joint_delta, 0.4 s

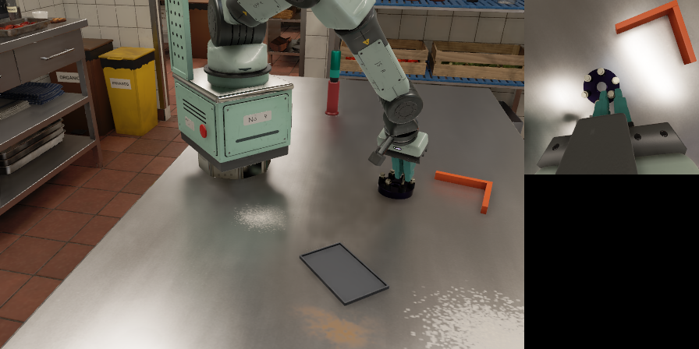R joints 104 64 45 118 -53 18 -48, 243 -372 827, 40 15 -90, 35 -93 0, 13. Camera -540 -1012 1318, 47 76 -46, 85 -53 0

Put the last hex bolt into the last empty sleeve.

R497503494500497491502487
